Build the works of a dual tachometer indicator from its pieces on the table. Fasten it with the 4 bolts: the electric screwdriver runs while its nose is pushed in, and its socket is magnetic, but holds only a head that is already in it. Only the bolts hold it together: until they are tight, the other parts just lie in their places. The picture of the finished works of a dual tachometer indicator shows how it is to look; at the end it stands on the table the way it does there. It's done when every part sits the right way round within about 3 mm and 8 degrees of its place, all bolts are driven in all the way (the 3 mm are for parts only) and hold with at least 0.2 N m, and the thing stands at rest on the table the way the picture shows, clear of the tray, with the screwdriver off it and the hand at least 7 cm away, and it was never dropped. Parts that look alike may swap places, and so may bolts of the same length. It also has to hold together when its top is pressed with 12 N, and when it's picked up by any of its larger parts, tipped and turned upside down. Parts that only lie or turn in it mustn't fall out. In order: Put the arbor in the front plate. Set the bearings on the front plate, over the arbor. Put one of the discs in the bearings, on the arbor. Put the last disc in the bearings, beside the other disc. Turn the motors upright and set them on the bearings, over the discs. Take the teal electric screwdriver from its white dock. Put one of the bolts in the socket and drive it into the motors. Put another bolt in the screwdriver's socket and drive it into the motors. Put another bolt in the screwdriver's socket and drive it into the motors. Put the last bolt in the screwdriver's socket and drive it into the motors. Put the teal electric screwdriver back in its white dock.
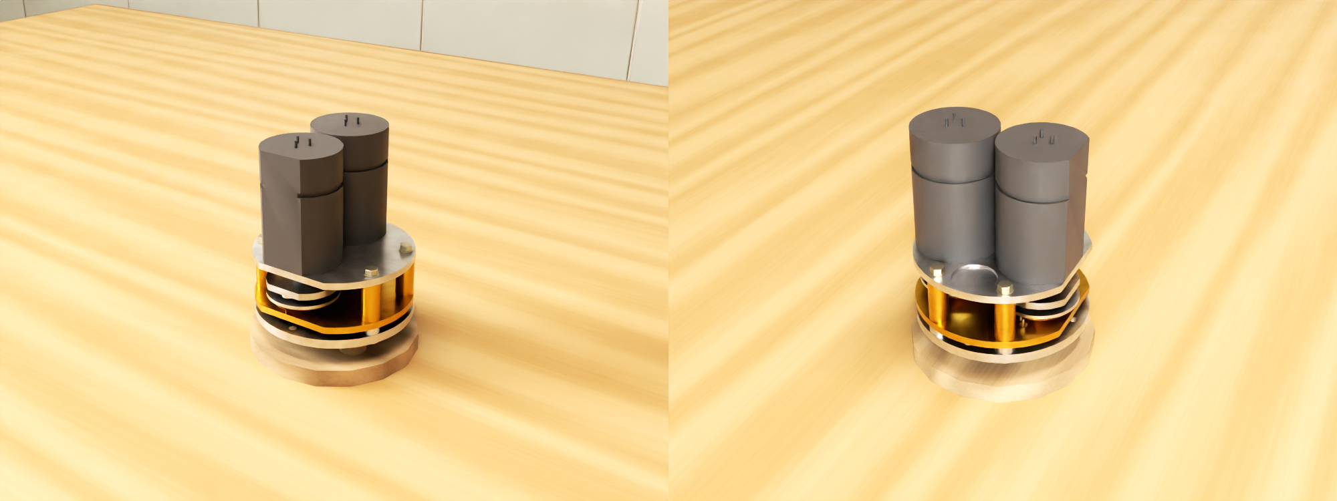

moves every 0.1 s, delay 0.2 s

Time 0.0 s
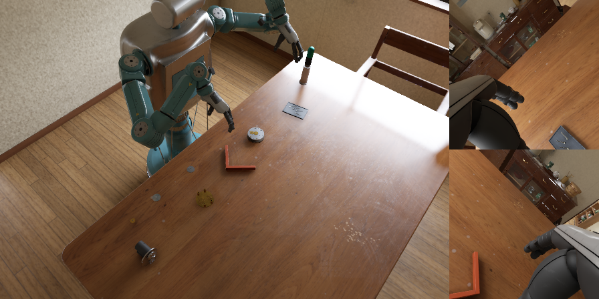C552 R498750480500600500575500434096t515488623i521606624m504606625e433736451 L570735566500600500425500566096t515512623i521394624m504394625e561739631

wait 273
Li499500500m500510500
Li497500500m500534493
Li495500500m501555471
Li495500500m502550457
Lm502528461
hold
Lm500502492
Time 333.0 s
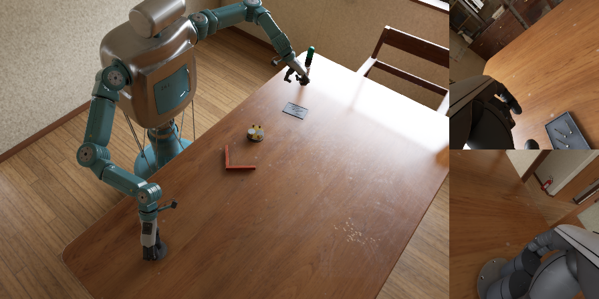C552 R437806374500600501486501401066t515506625i524588626m507588625e380758441 L587776563500600501407500536026t516482607i516425607m506456574e534725639

R510476513500496500500
R518478521500493500500e498495498
R524481529500490500500
R528486536500488500500
R531487539500488499500
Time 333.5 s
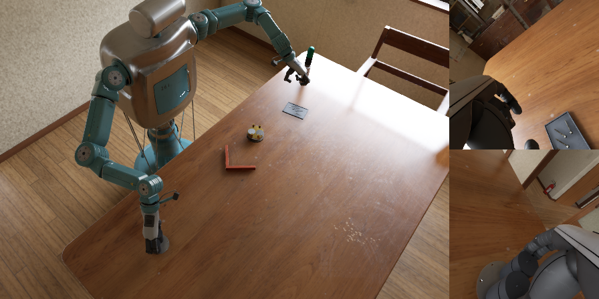C552 R442797381500600500493500400066t515507625i524588626m507588625e379756441 L587776563500600501407500536026t516482607i516425607m506456574e534725640

R531489540500488500500
R531489541500487500500e510503500
R531491541500487500500
R531492541500487499500
R532494541501487500500
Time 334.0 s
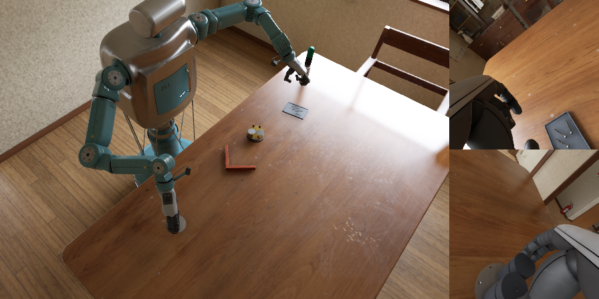C552 R458793401500600499515499401066t515507625i524588626m507588625e384758441 L587776563500600501407500536026t516482607i516425607m506456574e534725640

R532495540501487500500
R532496540500487500500
R532497542500487500500e523506504
R532496542500487500500
R532495542501487499500
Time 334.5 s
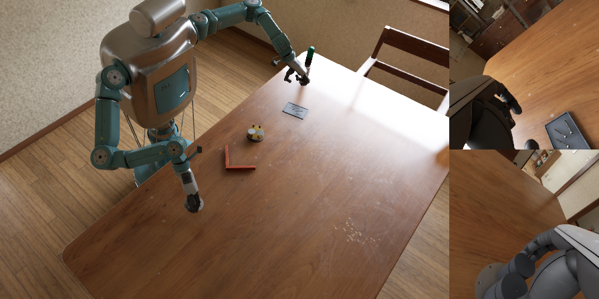C552 R473792420500600500536500407066t515507625i524588626m507588625e393762443 L587776563500600501407500536026t516482607i516425607m506456574e534725639

R531495542501487499500
R531495542500487500500
R532496542500487500500
R532498541500487500500e529501510
R532497541500487499500t501531496
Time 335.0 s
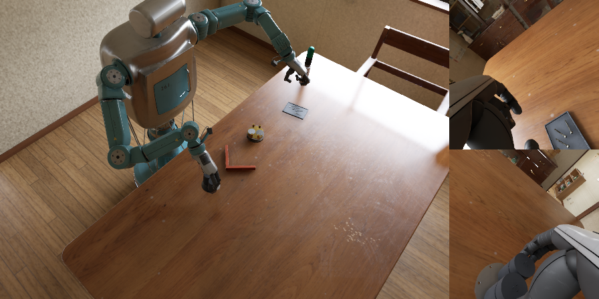C552 R491791444500600500558500419066t515507625i524588626m507588625e410766448 L587776563500600501407500536026t516482607i516425607m506456574e534725639

R531497542500487499500
R531496542500487499500
R531497541500487500500
R530496540500486500500e529496515
R530496541501486500500
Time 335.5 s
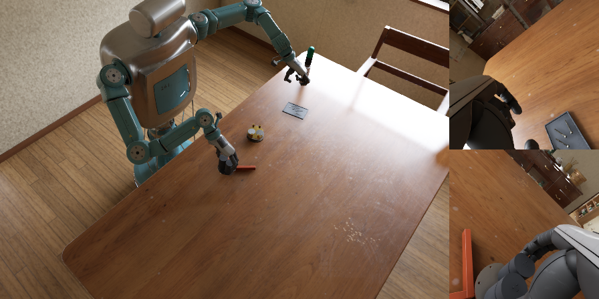C552 R507791465500600500576499435066t515507625i524588626m507588625e425766456 L587776563500600501407500536026t516482607i516425607m506456574e534725639

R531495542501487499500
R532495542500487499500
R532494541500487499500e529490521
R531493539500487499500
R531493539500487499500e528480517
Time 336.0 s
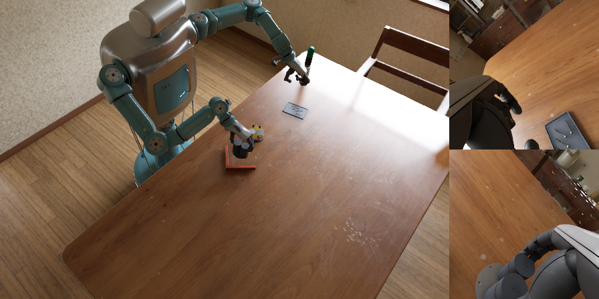C552 R523791487500600500589500455066t515507625i524588626m507588625e440763467 L587776564500600501407500536026t516482607i516425607m506456574e534725639

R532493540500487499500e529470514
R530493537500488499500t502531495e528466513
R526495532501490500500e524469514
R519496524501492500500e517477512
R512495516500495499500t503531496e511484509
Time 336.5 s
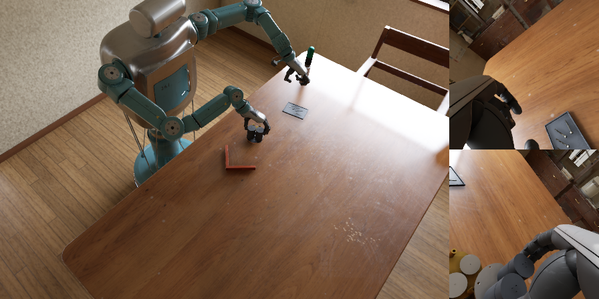C552 R539789507500600499597500476066t515507625i524588626m507588625e455750475 L587776564500600501407500536026t516482607i516425607m506456574e534725639

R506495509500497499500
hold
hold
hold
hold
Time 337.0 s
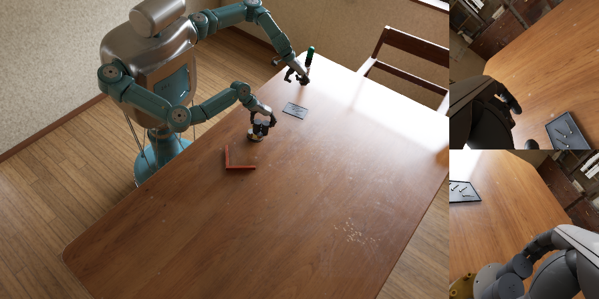C552 R544789513500600500598500482066t515507625i524588626m507587625e457746478 L587776563500600501407500536026t516482607i516425607m506456574e534725639

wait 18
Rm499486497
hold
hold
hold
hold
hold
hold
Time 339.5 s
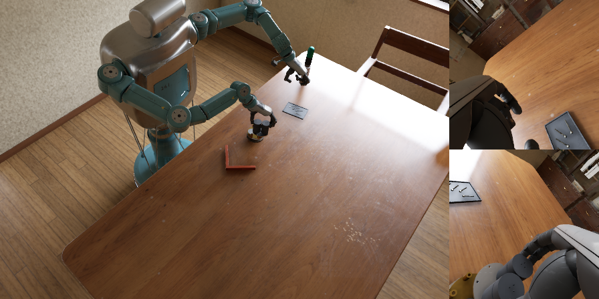C552 R544789513500600500598500482066t515507625i524588626m506587625e457746478 L587776564500600501407500536026t516482607i516425607m506456574e534725639

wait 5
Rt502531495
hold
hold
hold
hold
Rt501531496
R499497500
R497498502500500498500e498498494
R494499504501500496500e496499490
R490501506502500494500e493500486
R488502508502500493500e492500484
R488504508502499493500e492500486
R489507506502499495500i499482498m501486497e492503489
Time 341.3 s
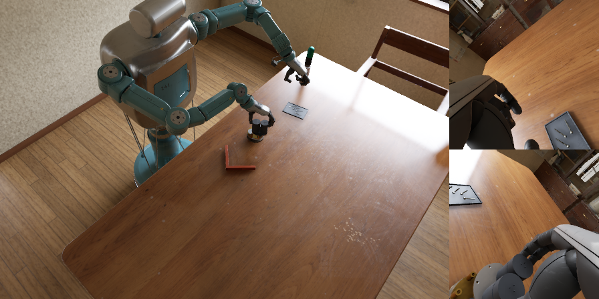C552 R542790515507600502598493482061t515510625i524586626m506585625e455746473 L587776564500600500407500536026t516482607i516425607m506456574e534725640

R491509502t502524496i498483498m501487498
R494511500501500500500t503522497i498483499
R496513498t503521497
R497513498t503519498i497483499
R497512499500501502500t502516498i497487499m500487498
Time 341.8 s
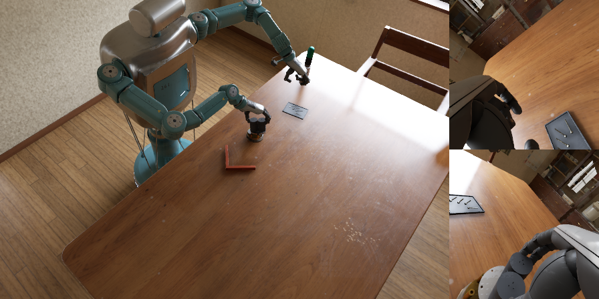C552 R539791517515599504598485484059t514513624i525587625m507587624e453747470 L587776564500600500407500536026t516482607i516425607m506456574e534725639

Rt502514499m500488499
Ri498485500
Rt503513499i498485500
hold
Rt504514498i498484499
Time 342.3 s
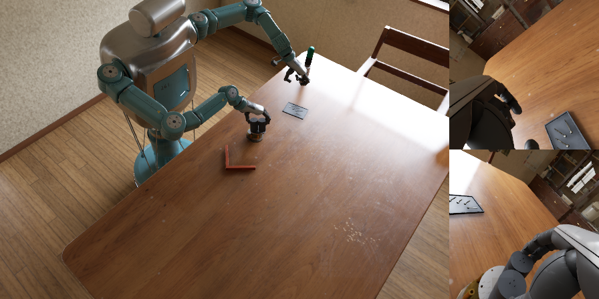C552 R539791517516599504597485483059t514513624i525588625m507587625e452748470 L587776564500600501407500536026t516482607i516425607m506456574e534725639

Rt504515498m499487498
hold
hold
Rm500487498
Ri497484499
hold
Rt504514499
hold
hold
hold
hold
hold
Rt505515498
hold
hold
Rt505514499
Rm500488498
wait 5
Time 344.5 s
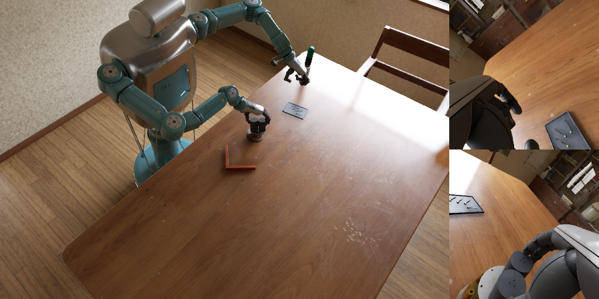C552 R539791517516599504597485484059t515513624i524587625m507587625e452748470 L587776564500600500407500536026t516482607i516425607m506456574e534725639

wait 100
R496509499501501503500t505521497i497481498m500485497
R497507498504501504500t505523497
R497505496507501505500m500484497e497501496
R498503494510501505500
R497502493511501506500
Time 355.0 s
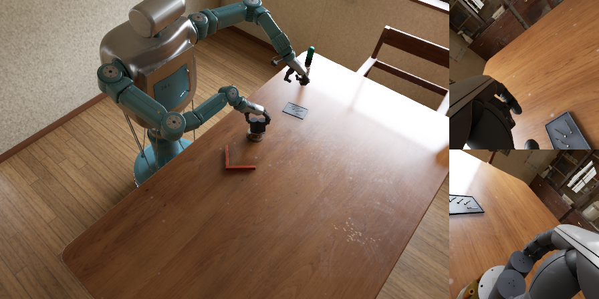C552 R539791517515599507598487483059t515513624i524587625m507586624e452748469 L587776564500600500407500536026t516482607i516425607m506456574e534725639

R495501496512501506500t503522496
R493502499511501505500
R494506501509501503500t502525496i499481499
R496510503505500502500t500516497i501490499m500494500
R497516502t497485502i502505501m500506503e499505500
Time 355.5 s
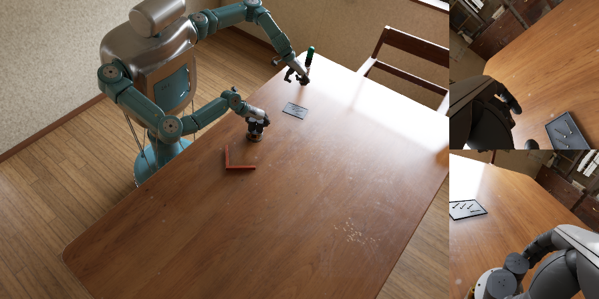C552 R538791515508596525598497480033t518526623i521574624m507573622e449750466 L587776563500600500407500536026t516482607i516425607m506456574e534725639

R497517501t497479503i503510501m500510503
R501495499500500500500t498481503i502509501
Rt499488501i502506500m500504501
R501493499t500496500i500501500
Rt500499500i500499500
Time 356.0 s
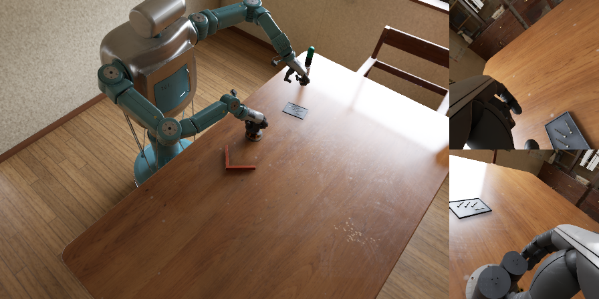C552 R537792516508596528598497480051t515515624i524581625m507580625e449750465 L587776564500600500407500536026t516482607i516425607m506456574e534725640

Ri499498500
hold
hold
R502501498498500500500i500499500 L500500500
R503503498497500501500
R500506500500500501500
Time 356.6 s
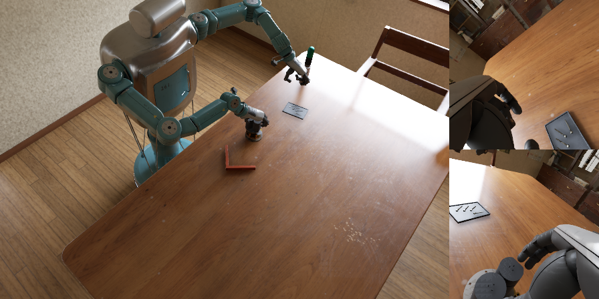C552 R537792516508596528598498480053t515513624i524581625m507580625e449750466 L587776564500600500407500536026t516482607i516425607m506456574e534725640

R498508501502500501500
R498509500502500501500
R499508500
R500506500
R500504500
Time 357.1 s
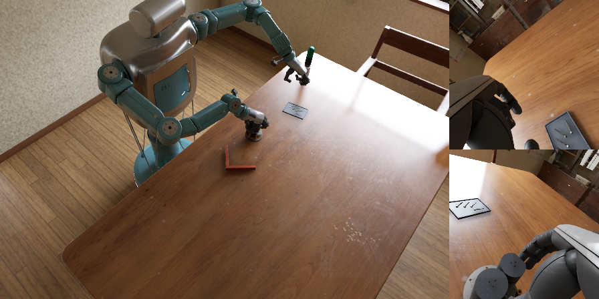C552 R537795515506596528598499480053t515513624i524580625m507580625e449751466 L587776564500600501407500536026t516482607i516425607m506456574e534725640

hold
hold
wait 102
Rt500498500i500502500m500502500
Rt500493500i500508500m500508500
Rt500487500i500513500m500513500
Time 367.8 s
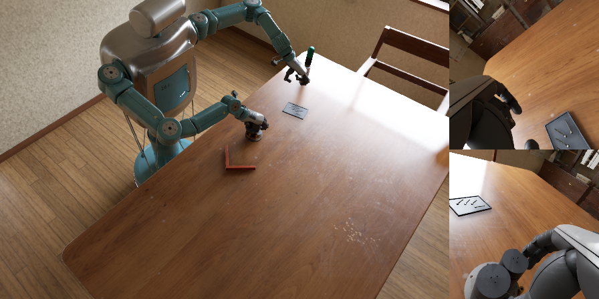C552 R537797516506596528598499480053t515513624i524581625m507581625e449752467 L587776564500600500407500536026t516482607i516425607m506456574e534725640

Rt500483500i500516500m500517500
Rt500482499i500514500m500518500
Rt500487499i500510500m500514500
Ri500506500
Ri500504499
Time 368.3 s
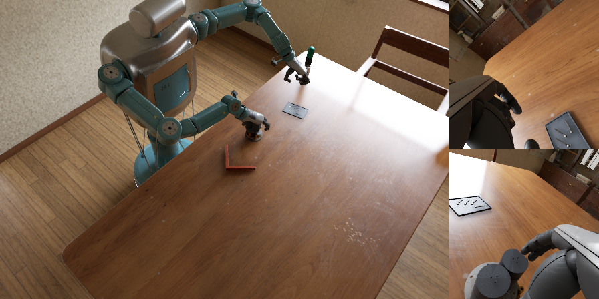C552 R537797516506596528598499480096t515490624i524602625m507604626e449752467 L587776564500600500407500536026t516482607i516425607m506456574e534725640

hold
R500500501499501500500
R500500502498502500500
R500500504497503501500
R499500505496505502500e507492507
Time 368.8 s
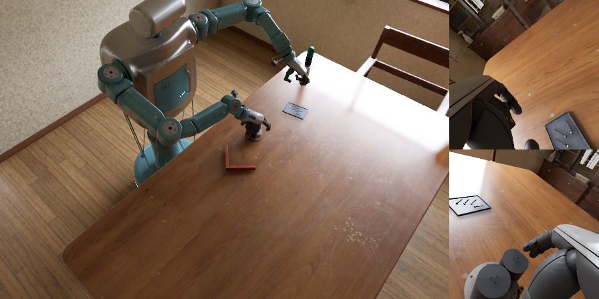C552 R537797516507596527598499479096t515488623i524605624m507607626e449752467 L587776564500600501407500536026t516482607i516425607m506456574e534725640

R499500506494507503500e510487508
R499499506493507503500
R499500506492508503500
R499499506492508503500
R498500507492508503500
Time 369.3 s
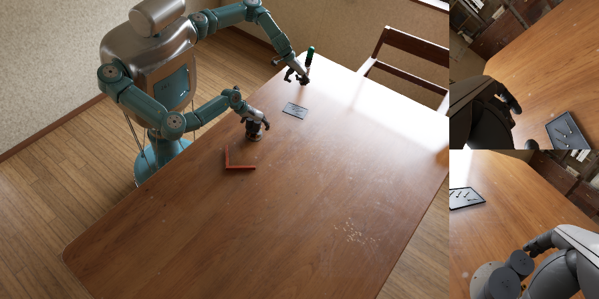C552 R537797518505598517595501470096t515488623i524605624m507607626e453748470 L587776564500600501407500536026t516482607i516425607m506456574e534725639

R498500507492508503500
R499500506493507503500
R500500506494506502500
R500500505496504501500
R500500503497503501500
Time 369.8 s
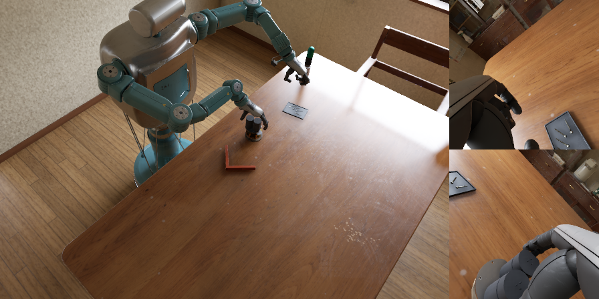C552 R536797521501600503590501455096t515488623i524605624m507607626e459746481 L587776564500600501407500536026t516482607i516425607m506456574e534725639

hold
hold
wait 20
Rt500503501i500499500m500499500
Rt500504501
R499499499t500508502i500497501m500497500
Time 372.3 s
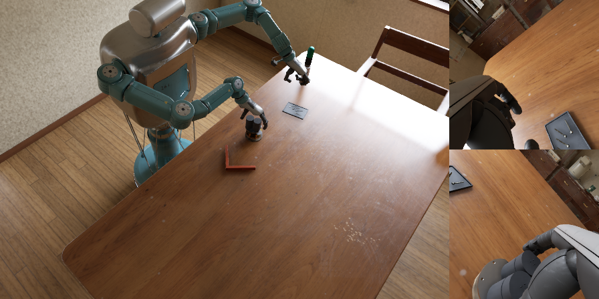C552 R536797522500600500588500453096t515489623i524605625m507607626e460745483 L587776564500600500407500536026t516482607i516425607m506456574e534725640

R499499499499500500500t500501501m500496500
hold
hold
hold
hold
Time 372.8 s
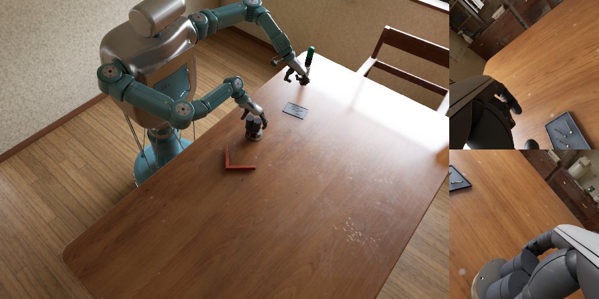C552 R536797521500600499588500453096t515491624i524602625m507602626e460745483 L587776564500600500407500536026t516482607i516425607m506456574e534725640

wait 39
Rt500501501m500499500
Rt500507501i500494500m500493500
Rt500512501i500489500m500489500
Rt500510500i500490500m500489500
Rt500496499i500491499m500489500
Ri500490500m500489500
Rt500502500i500498500m500497500
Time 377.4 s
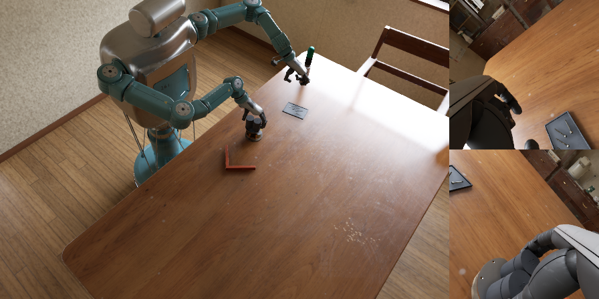C552 R536797521500600499588500453074t515503626i524591626m507591626e460745483 L587776564500600500407500536026t516482607i516425607m506456574e534725640

Rt501519501i499495500m500494499
Rt501532500i499490500m499490498
Rt502530498i499487500m499488498
Rt502528497i499485499m499485497
hold
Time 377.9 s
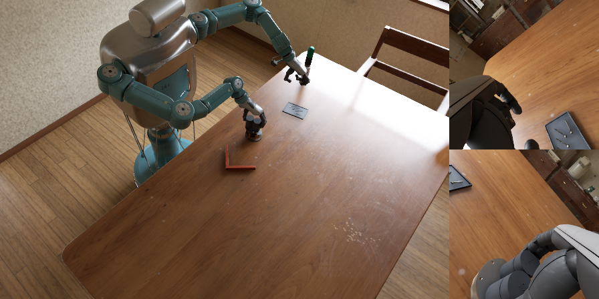C552 R536797521500600499588500453065t515506626i523586626m506585625e460745483 L587776564500600501407500536026t516482607i516425607m506456574e534725640

hold
R500499500m500485497
R500498500
R500495500
R500490500t501528497
R500486500t501529495i499485498m500485497
R501482501
R500481501
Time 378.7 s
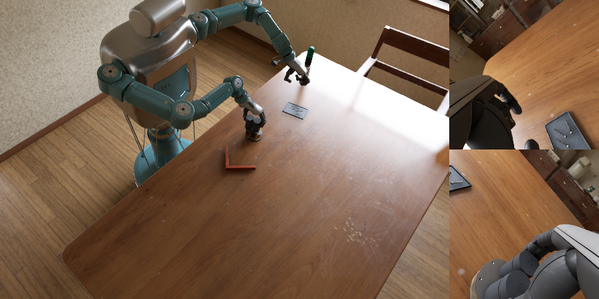C552 R536794521500600499588500453060t515508625i523583626m506583625e460744482 L587776564500600501407500536026t516482607i516425607m506456574e534725640

R500484501
Rt502527496i499486498m499486497
Rt502525497i499488499m499487498
Rt502523498m499488498
Rt501522498i499489499
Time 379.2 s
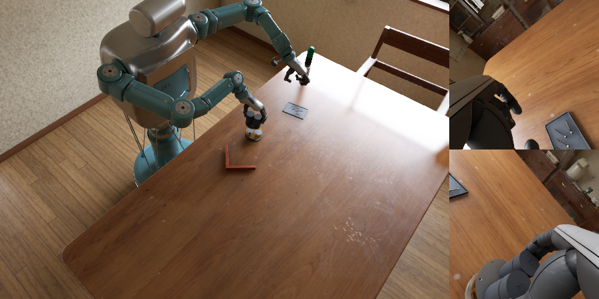C552 R536790521500600499588500453060t515508625i523583625m506583625e460742482 L587776564500600501407500536026t516482607i516425607m506456574e534725640

Rm500489498
Ri500489499
R500496500t501524497i500488499m500488497
R501496499
R503496497500499500500
R505496493501497500500t500523498i499489499m500489498
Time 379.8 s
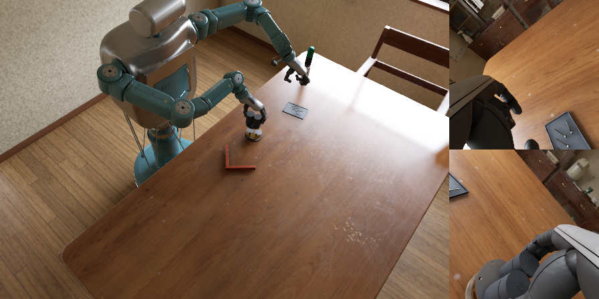C552 R536790521500600499588500453061t516508625i524583625m506583625e460742482 L587776564500600501407500536026t516482607i516425607m506456574e534725640

R508496489501496500500t500522498
R510496485500495500500
R512496483500494500500t501524498m500488498
R512496481500494499500
R512497481500494499500t501524497i499488499
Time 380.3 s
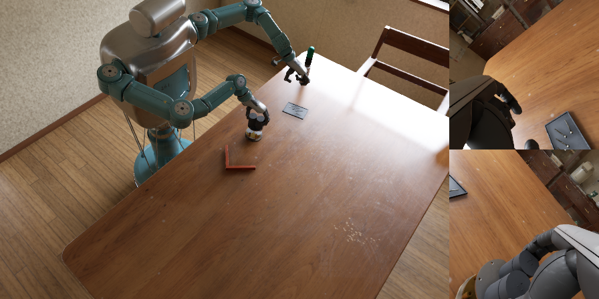C552 R540789516500600500591500459061t515508625i524583625m507583625e460741480 L587776564500600501407500536026t516482607i516425607m506456574e534725640

R511497483500494500500t501525497m499487497
R510496485500494500500e500492496
R508495489500495499500e501490496
R506495492e501490496
R503497496500499500500
